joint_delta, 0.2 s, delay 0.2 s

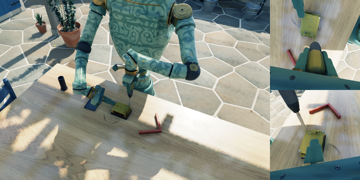R joints 40 12 -46 62 117 -91 117, 435 13 106, -28 79 -54, 94 34 0, 0. L joints 64 31 -76 116 107 -121 32, 369 96 206, 0 -2 -100, -100 0 0, 31. Torso joints 400. Base. Camera 1056 404 983, -64 -26 -72, -41 91 3

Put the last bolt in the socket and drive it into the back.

R500500500501500500500500 L503499498499504498502469 B500500500
